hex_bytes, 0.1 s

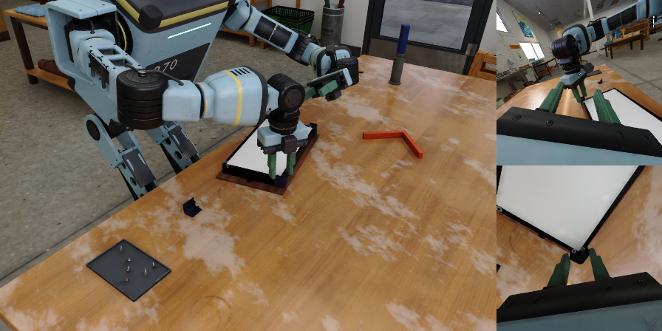R 79 590 878, 0 100 0, 93 0 37, 36. L 168 461 1045, -59 0 -81, -70 50 51, 56. Base. Camera 645, 0 55 84, 100 0 0

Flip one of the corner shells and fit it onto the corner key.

80E801811800800800AFC8008008008008008007D4800800800
